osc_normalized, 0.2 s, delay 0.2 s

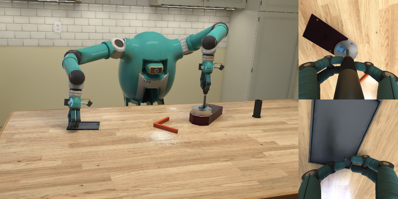R 593 -523 9, 16 -13 -98, 97 22 12, 10, tips 0 -14 129, 12 13 131, -12 13 131. L 613 133 175, 2 0 -100, 96 -26 2, 19, tips 0 20 128, 12 -18 129, -12 -15 129. Base. Camera 1915 -524 527, -92 26 -28, 26 97 4

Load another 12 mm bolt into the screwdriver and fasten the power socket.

[0.000, -0.001, -0.007, 0.000, 0.000, 0.000, 0.83, 0.000, 0.000, 0.000, 0.000, 0.000, 0.000, 0.000, 0.000, 0.000, 0.000, 0.000, 0.000, 0.000, 0.000, 0.000, 0.94, 0.000, 0.000, 0.000, 0.000, 0.000, 0.000, 0.000, 0.000, 0.000, 0.000, 0.000, 0.000]
